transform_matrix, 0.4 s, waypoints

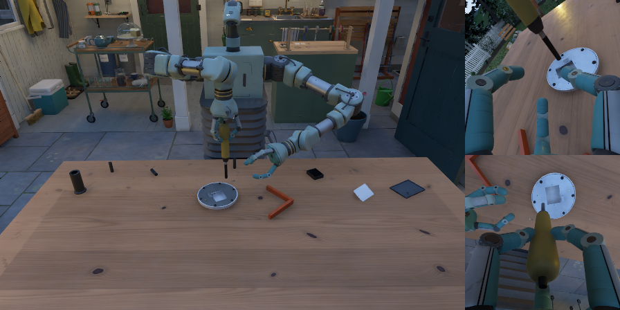R 529 -32 1023, -2 0 -100, -25 -97 0, 23, tips 0 -19 145, 18 10 145, -17 9 145. L 519 67 890, 43 -87 -23, -90 -42 -11, 58, tips 0 37 147, 32 -18 146, -32 -18 147. Base. Camera 1535 1 1545, -86 -1 -51, 0 100 -1
right matrix: 0.967 -0.252 -0.017 0.529 -0.252 -0.968 0.004 -0.032 -0.018 0.001 -1.000 1.023; gripper: 0.023; thumb: 0.000 -0.019 0.145; index: 0.018 0.010 0.145; middle: -0.017 0.009 0.145
left matrix: -0.006 -0.901 0.433 0.519 -0.252 -0.418 -0.873 0.067 0.968 -0.114 -0.225 0.890; gripper: 0.058; thumb: 0.000 0.037 0.147; index: 0.032 -0.018 0.146; middle: -0.032 -0.018 0.147
base: 0.000 0.000 0.000

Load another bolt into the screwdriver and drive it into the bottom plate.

right matrix: 0.964 -0.266 -0.018 0.519 -0.267 -0.964 -0.003 -0.062 -0.016 0.008 -1.000 1.043; gripper: 0.009; thumb: 0.003 0.010 0.127; index: -0.015 -0.013 0.117; middle: 0.010 -0.007 0.127
left matrix: 0.023 -0.875 0.483 0.513 -0.441 -0.443 -0.781 0.071 0.897 -0.195 -0.396 0.884
